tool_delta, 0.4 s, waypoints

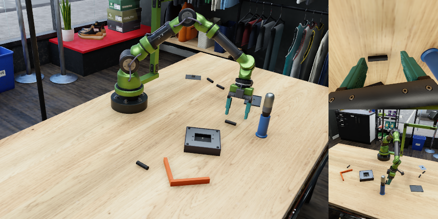R 348 686 1257, -10 97 -23, 92 0 -40, 72. Camera 732, 2 48 88, 100 -5 0

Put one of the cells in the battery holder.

R505497507503499513500
